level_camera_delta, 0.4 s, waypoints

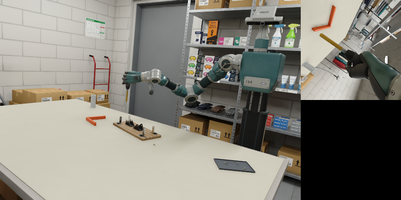R -162 152 1516, -66 11 74, -73 10 -67, 0, tips 35 64 102, 20 39 66, 5 38 66, -10 35 60, -23 34 57. Base. Camera 420, 2 18 98, 100 -9 0

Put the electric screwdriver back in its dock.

R500499499500500500500t500501499i500508491m500507492r499510496l501507493 B488436500
